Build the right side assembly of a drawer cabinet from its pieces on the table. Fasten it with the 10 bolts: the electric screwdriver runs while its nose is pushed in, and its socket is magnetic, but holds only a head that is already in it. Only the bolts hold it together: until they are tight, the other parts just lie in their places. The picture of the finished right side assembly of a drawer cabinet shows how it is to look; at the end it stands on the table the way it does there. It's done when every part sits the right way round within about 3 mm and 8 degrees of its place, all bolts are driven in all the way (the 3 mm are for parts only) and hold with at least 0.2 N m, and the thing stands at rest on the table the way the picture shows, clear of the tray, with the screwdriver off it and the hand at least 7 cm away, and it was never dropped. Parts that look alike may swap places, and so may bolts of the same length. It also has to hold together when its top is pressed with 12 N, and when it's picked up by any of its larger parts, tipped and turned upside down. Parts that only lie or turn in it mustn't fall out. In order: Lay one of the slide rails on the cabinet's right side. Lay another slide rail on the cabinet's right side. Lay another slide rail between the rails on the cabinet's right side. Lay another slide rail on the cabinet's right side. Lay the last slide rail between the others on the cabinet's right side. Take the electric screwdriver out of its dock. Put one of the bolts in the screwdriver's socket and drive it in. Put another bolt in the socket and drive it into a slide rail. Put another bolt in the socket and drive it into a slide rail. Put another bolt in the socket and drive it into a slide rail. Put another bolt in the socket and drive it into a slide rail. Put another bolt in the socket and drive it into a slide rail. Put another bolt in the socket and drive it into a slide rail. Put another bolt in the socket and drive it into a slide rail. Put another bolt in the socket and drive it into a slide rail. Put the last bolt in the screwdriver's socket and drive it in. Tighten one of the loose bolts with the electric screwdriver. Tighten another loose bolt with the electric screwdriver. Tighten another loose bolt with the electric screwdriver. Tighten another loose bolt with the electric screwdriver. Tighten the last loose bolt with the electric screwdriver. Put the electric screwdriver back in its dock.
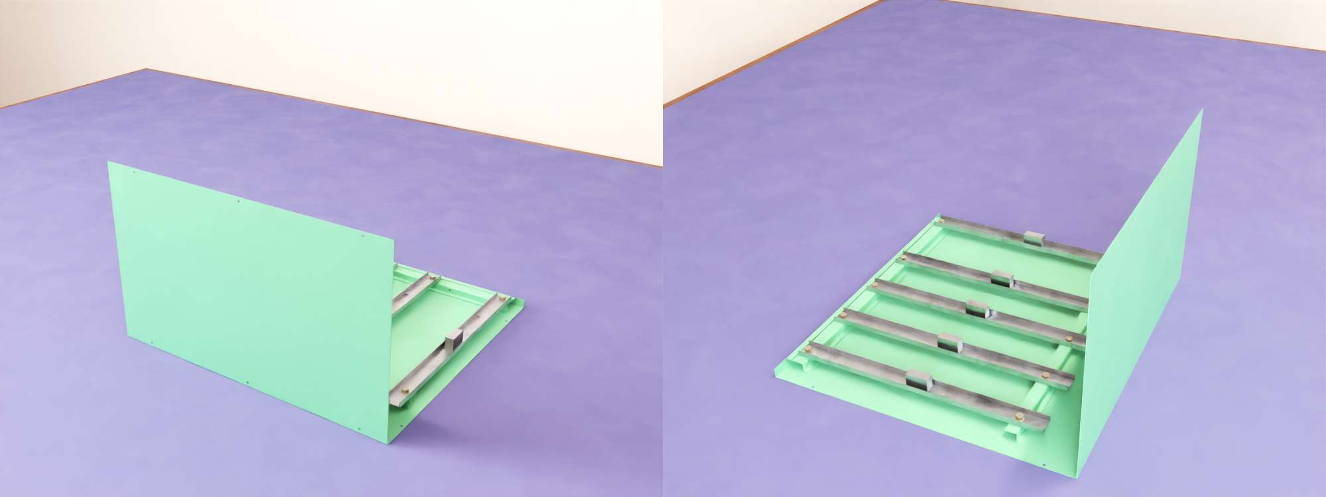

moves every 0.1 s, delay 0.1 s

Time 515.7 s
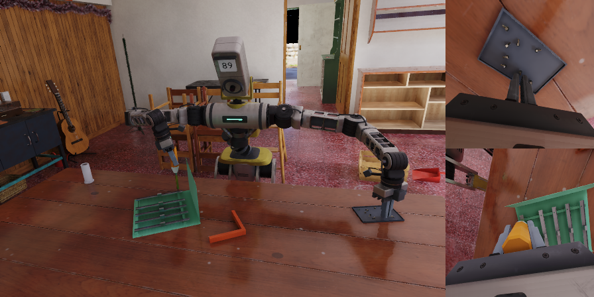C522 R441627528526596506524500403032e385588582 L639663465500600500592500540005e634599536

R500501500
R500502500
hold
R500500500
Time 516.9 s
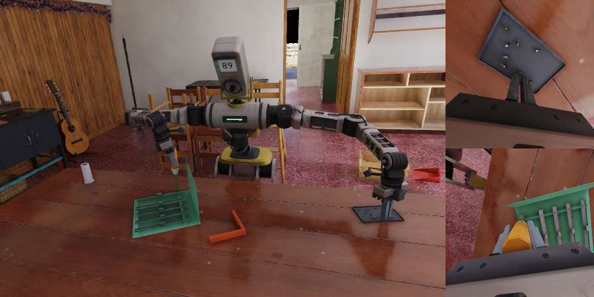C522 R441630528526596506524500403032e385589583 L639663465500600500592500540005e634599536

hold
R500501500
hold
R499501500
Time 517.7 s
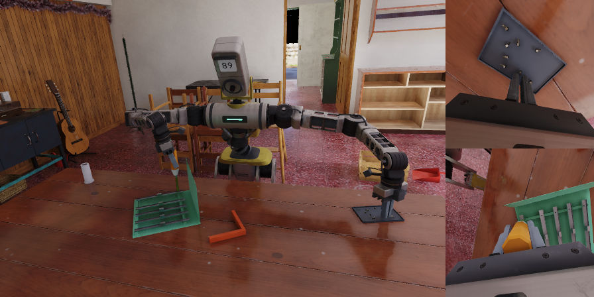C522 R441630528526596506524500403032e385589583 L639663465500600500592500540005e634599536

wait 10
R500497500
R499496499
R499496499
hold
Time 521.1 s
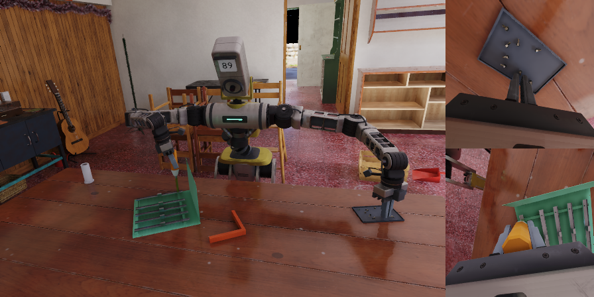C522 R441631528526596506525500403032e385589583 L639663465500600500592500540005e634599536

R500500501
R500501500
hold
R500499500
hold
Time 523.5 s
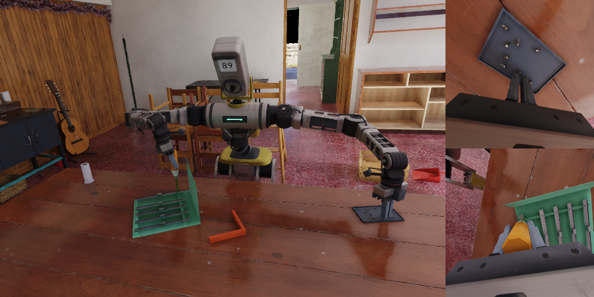C522 R441631528525597506525500403032e385589582 L639663465501600500592500540005e634599536

hold
hold
Re500506500
Le500500500
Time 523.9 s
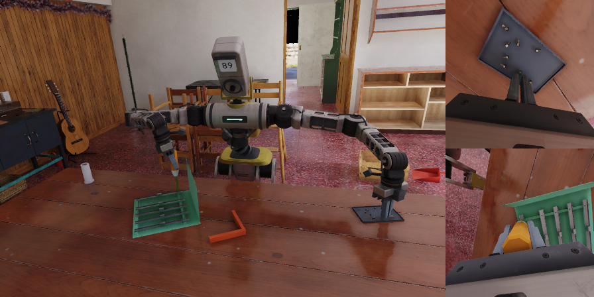C522 R441631528525597506524500403032e385590582 L639663465500600500592500540005e634599536

Re500503501
Le500496500
Re500503500
Le500496500
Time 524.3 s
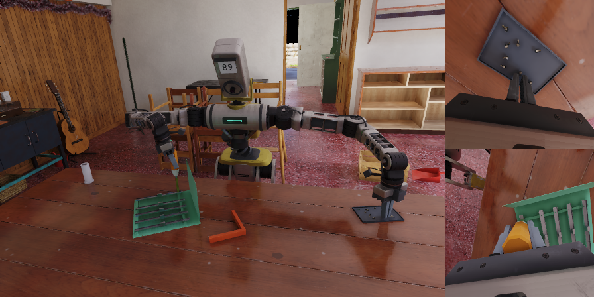C522 R441631528526596506524499403032e385590583 L639662465500600500592500540005e634599536

Re500504500
hold
hold
R500500500
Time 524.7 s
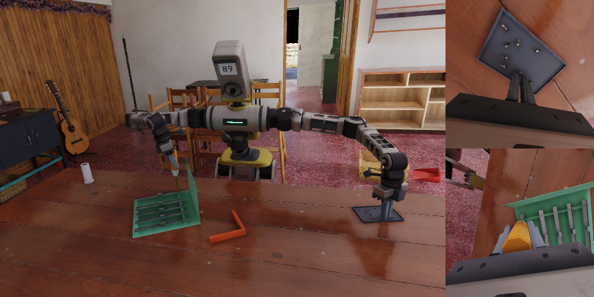C522 R441631528526596506524500403032e385591582 L639663465500600500592500540005e634601537

hold
R500500501
hold
hold
hold
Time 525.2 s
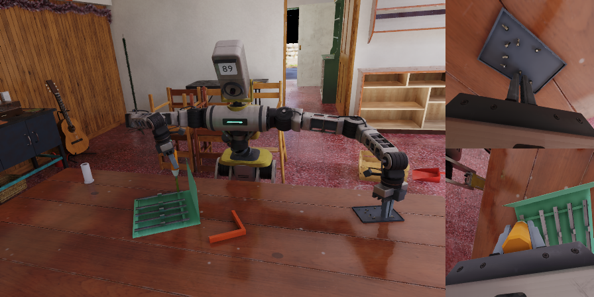C522 R441631528526596506524499403032e385591583 L639663465500600500592500540005e634601537

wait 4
Re500506499
hold
hold
hold
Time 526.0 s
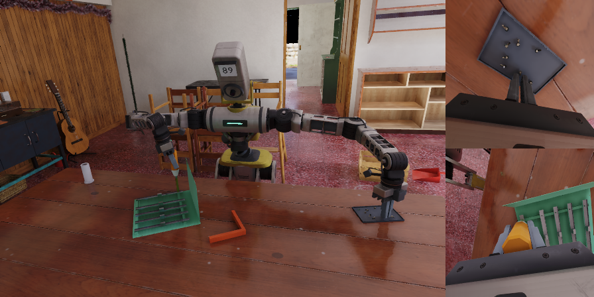C522 R441631528526596506524500403032e385592582 L639663465500600500592500540005e634602537

hold
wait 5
R500500499
hold
R500500498
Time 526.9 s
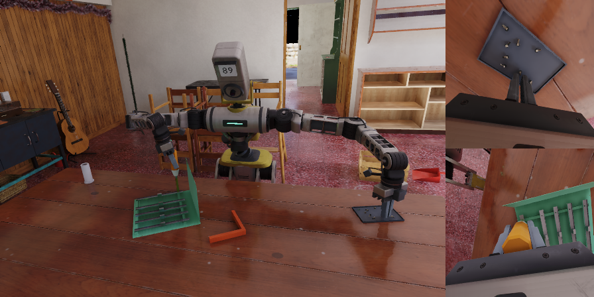C522 R441631528526596506524500403032e385592582 L639663465500600500592500540005e634602537

hold
hold
hold
hold
Re500506500
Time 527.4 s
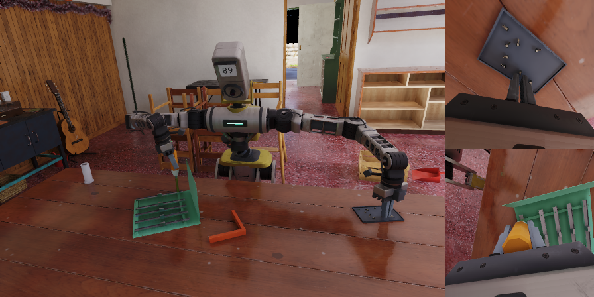C522 R441631528526596506524500403032e385592582 L639663465500600500592500540005e634602537

Le500500500
Re499503500
hold
hold
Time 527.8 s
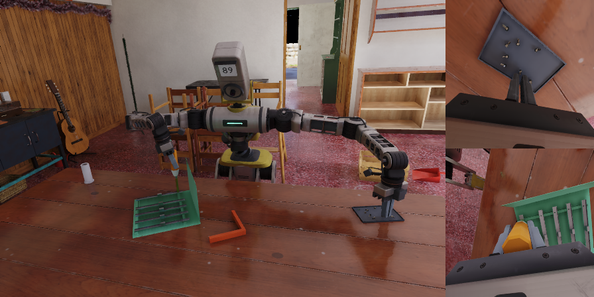C522 R441631528526596506524499403032e385594581 L639663465500600500592500540005e634602537

hold
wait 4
R499500501
hold
hold
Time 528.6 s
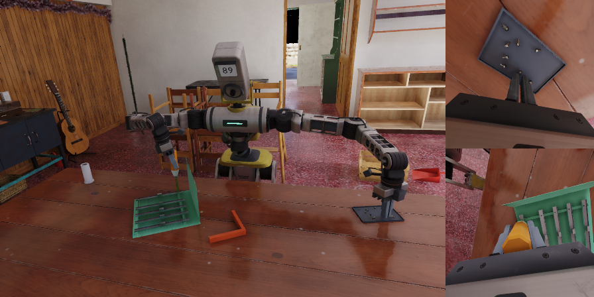C522 R441631528526596506524499403032e385594582 L639663465500600500592500540005e634602537

R500500501
hold
hold
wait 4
Re500508499
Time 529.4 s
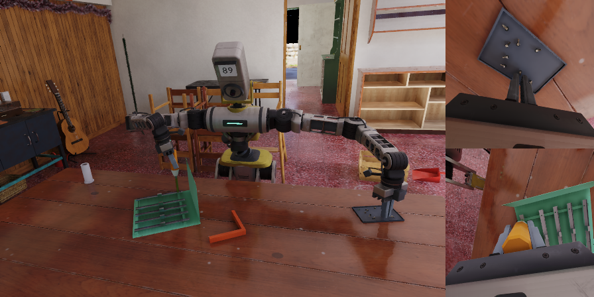C522 R441631528526596506524499403032e385594582 L639663465500600500592500540005e634602537

Le500500500
Re500504499
Le500495500
Re500504500
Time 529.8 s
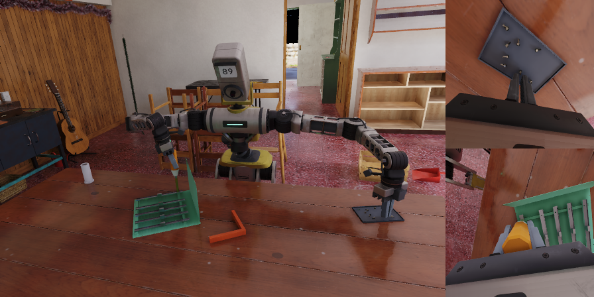C522 R441631528526596506524499403032e385595582 L639663465500600500592499540005e634603537

Le500496500
Re500503500
Le500495500
Re500504500
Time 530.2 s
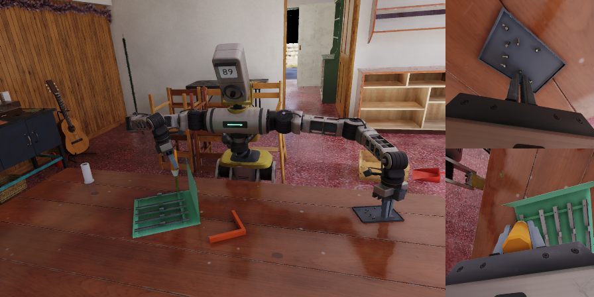C522 R441631528526596506524499403032e385595582 L639663465501600500592499540005e634603537

hold
R500500501
hold
hold
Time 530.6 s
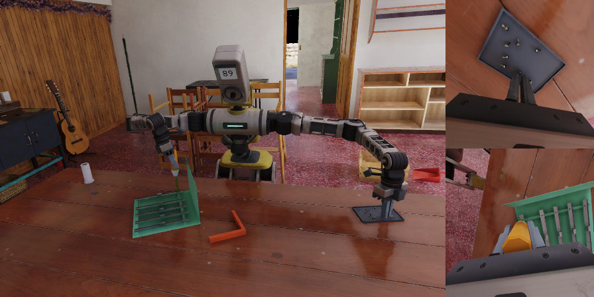C522 R441631528526596506524499403032e385596582 L639662465500600500592500540005e634604537

hold
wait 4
Re500505499
Le500500500
Re500503500
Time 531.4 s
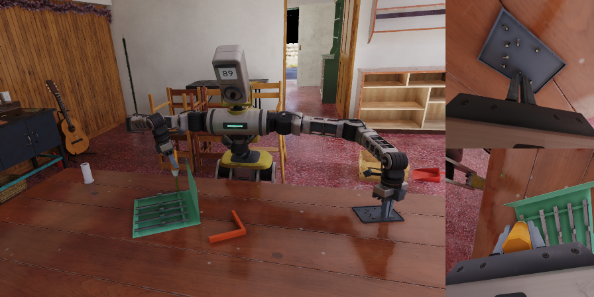C522 R441631528526596506524499403032e385597581 L639663465500600500592500540005e634605537

Le500497500
Re500503500
R500500501 Le500495500
Re500504500
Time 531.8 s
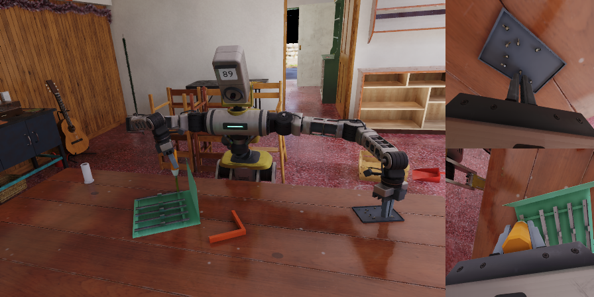C522 R441632528526596506524499403032e385596582 L639663465501600500592500540005e634605537

Le500495500
Re500504499
hold
hold
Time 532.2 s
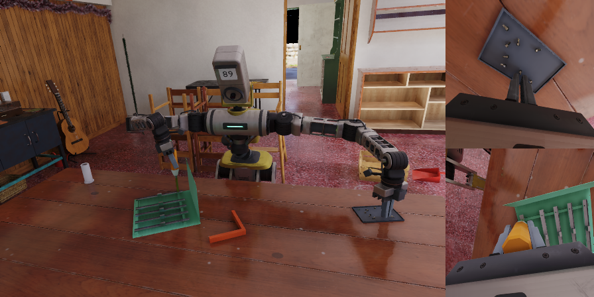C522 R441631529526596506524499403032e385596582 L639662465500600500592500540005e634605537

hold
R500500501
hold
hold
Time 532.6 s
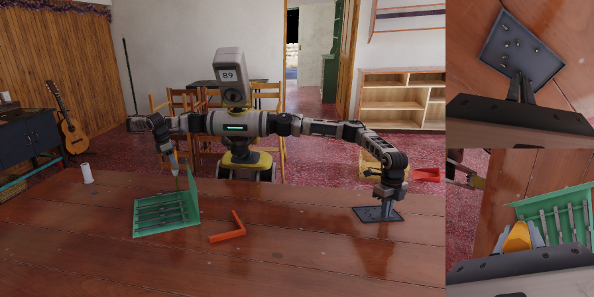C522 R441631529526596506524499403032e385597582 L639663465500600500592500540005e634606537

hold
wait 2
Re500506499
Le500500500
Re500503499
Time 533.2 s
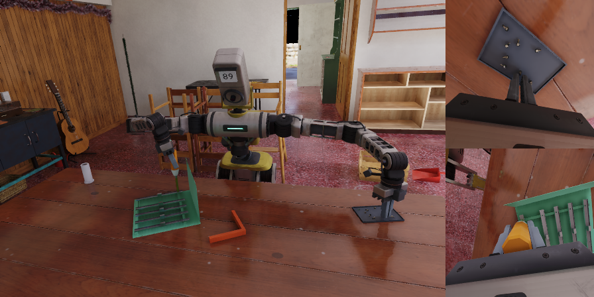C522 R441631529526596506524500403032e385598581 L639663465501600500592499540005e634607537

Le500496500
Re500503500
Le500497500
Re500502499
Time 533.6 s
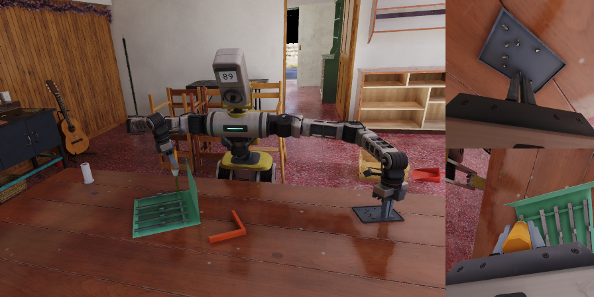C522 R441631529526596506524499403032e385598582 L639663465501600500592499540005e634607537

hold
hold
hold
hold
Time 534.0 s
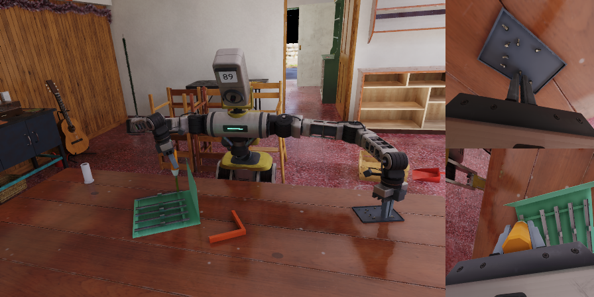C522 R441631529526596506524500403032e385598581 L639663465500600500592500540005e634607537

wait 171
R501498500
R501496500
R500494500
R500494500
R500494500
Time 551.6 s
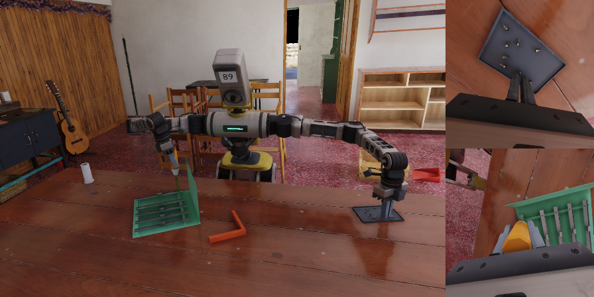C522 R441630529526596506524500403032e385598581 L639663465500600500592500540005e634607537

R501493499
R502493499
R502494499
R501496500
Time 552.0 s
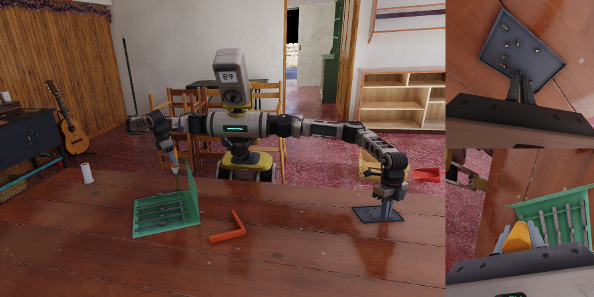C522 R442628529526596506524500403032e385597580 L639663465500600500592500540005e634607537

hold
R500498500
hold
hold
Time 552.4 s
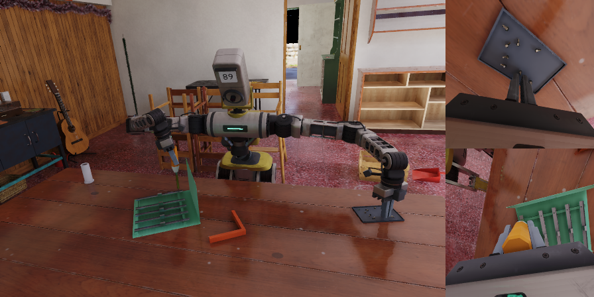C522 R442627529526596506524500403032e385597579 L639663465500600500592500540005e634607537

hold
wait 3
R500500500
L500501500
R500500500e499494503 Le500492500
